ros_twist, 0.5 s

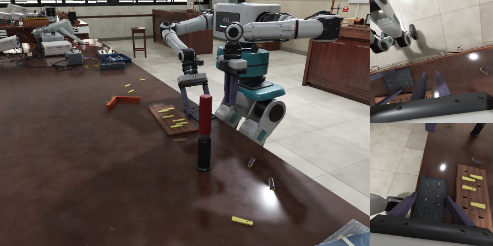R 390 182 19, 0 50 -86, 100 0 0, 96. L 360 369 118, 0 0 -100, 8 100 0, 27. Base. Camera 977 1234 489, -40 -82 -40, -90 44 0

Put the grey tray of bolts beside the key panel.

right_twist: {linear: {x: 0.001, y: 0.000, z: -0.001}, angular: {x: 0.00, y: 0.00, z: 0.00}}
right_gripper: {position: 0.109}
left_twist: {linear: {x: 0.000, y: 0.000, z: -0.001}, angular: {x: 0.00, y: 0.00, z: 0.00}}
left_gripper: {position: 0.027}
cmd_vel: {linear: {x: 0.000, y: 0.000}, angular: {z: 0.000}}
